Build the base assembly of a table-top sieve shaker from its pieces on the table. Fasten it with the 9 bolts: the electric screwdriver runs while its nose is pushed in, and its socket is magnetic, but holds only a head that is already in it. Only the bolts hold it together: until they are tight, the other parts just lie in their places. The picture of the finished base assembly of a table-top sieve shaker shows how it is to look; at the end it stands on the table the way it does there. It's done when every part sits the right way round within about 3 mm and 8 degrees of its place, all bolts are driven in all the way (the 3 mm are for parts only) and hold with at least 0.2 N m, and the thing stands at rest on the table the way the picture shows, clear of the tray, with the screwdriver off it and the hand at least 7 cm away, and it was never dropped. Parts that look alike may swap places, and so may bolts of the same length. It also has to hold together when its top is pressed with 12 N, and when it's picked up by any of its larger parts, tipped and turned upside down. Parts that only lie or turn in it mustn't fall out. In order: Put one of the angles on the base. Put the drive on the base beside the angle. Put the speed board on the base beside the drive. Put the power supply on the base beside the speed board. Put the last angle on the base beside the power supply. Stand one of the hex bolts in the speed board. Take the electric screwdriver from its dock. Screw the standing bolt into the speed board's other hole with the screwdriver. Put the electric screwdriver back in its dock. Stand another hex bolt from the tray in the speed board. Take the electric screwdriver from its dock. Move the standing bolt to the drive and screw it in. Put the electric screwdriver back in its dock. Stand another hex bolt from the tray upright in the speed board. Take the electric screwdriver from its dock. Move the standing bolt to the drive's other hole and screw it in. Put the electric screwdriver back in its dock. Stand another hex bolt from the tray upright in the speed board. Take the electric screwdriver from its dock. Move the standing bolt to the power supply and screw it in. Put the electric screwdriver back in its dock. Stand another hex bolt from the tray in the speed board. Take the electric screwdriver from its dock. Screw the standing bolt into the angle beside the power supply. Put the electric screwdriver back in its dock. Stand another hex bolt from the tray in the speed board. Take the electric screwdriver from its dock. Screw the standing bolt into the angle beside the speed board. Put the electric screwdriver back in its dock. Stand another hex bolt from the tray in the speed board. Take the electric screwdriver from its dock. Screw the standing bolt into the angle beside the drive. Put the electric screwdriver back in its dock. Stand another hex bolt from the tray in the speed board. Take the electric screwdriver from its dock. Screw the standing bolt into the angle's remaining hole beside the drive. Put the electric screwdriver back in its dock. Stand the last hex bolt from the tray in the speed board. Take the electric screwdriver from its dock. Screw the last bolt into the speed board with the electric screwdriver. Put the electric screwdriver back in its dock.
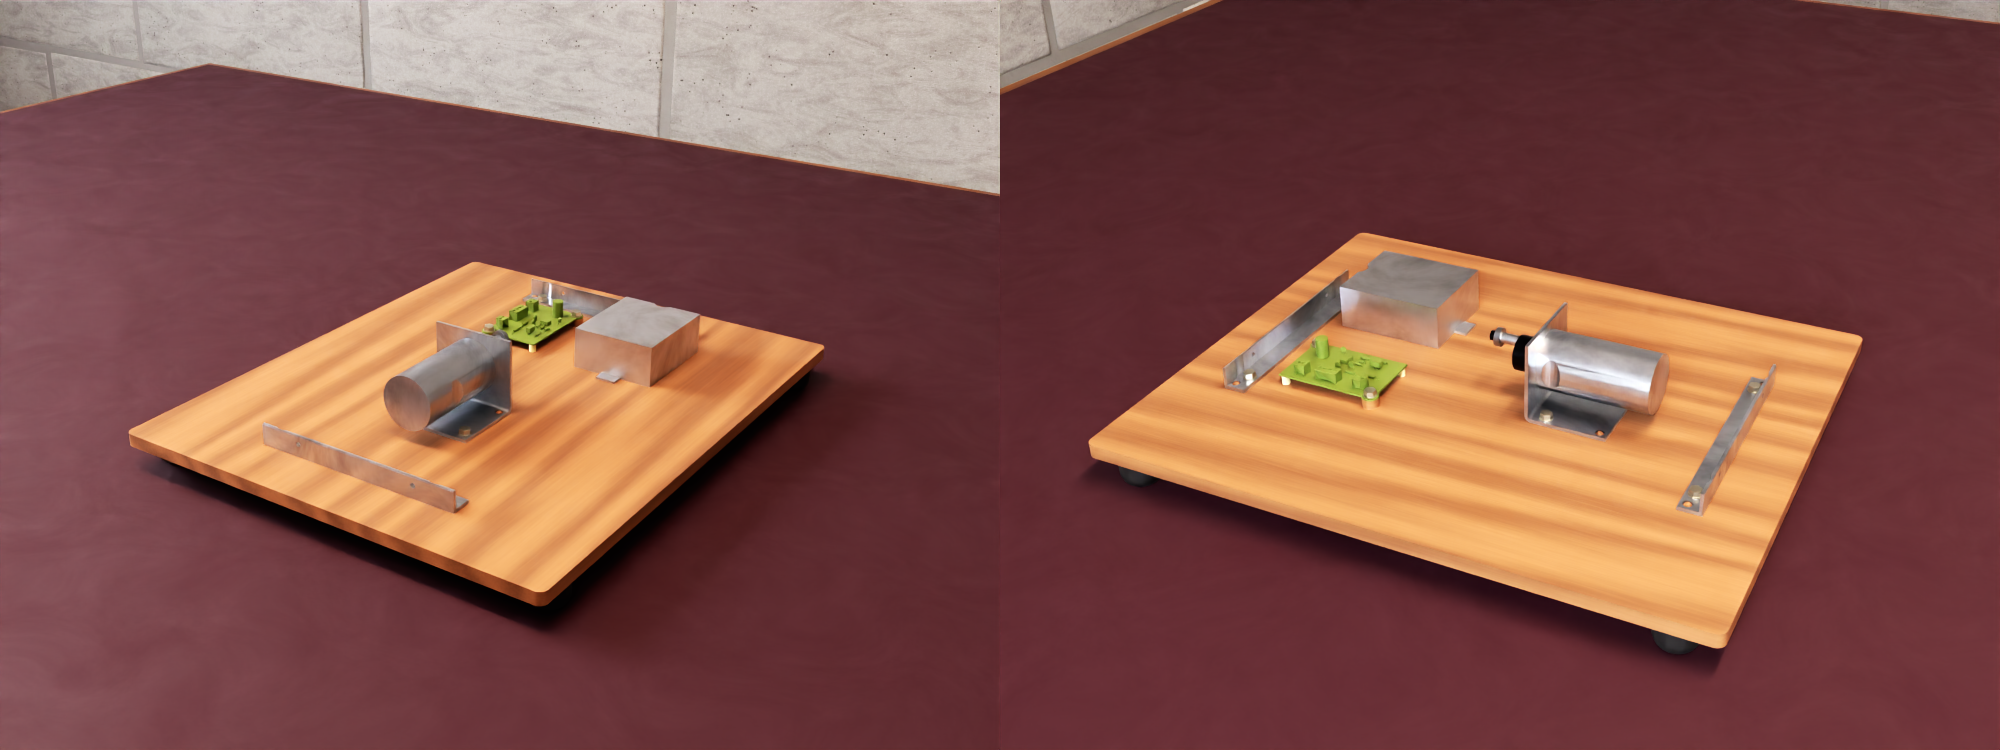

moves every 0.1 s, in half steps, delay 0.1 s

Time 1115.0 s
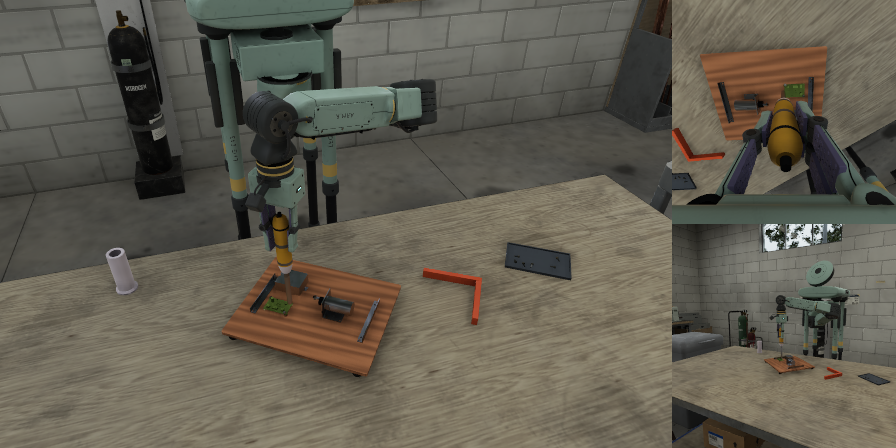C536 R474643435500600500409500541029e540600494

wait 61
R500494500
R500486500
R496478500
R483470503
R467466507
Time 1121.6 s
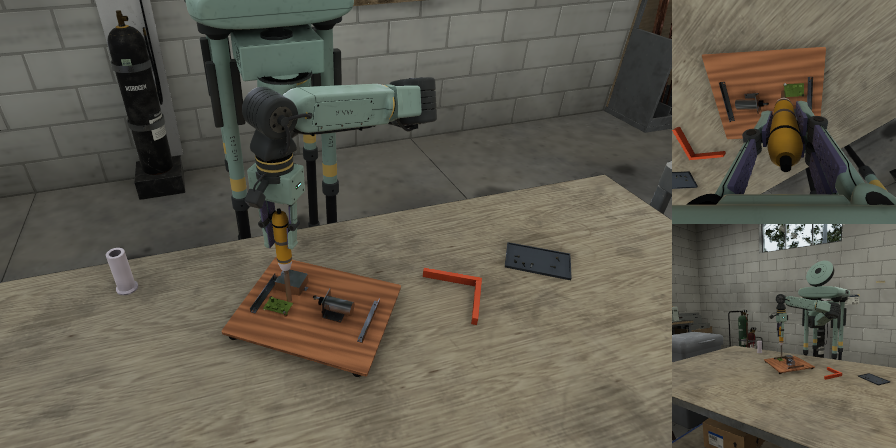C536 R474640435500600500409500540029e539598494

R448466513
R428468520
R414476523
R405482524
